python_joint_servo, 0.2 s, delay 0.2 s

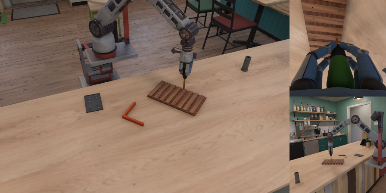R joints -31 38 85 4 56 -104, 834 341 161, -1 6 -100, -68 73 5, 6, tips 20 -10 145, 18 12 146, -18 12 145, -18 -11 145. Torso joints 355. Base. Camera 1757 -284 928, -70 28 -66, 38 93 0
arm.servo_j([-0.547, 0.662, 1.490, 0.064, 0.973, -1.810])
arm.gripper.move(0.006)
arm.move_thumb(0.020, -0.010, 0.145)
arm.move_index(0.018, 0.012, 0.146)
arm.move_middle(-0.018, 0.012, 0.145)
arm.move_ring(-0.018, -0.011, 0.145)
torso.move(0.355)
base.move(0.000, 0.000, 0.000)

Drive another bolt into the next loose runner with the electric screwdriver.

arm.servo_j([-0.544, 0.655, 1.499, 0.065, 0.971, -1.814])
arm.gripper.move(0.000)
arm.move_thumb(0.018, 0.003, 0.138)
arm.move_index(0.019, -0.009, 0.136)
arm.move_middle(-0.017, -0.006, 0.137)
arm.move_ring(-0.017, 0.010, 0.135)
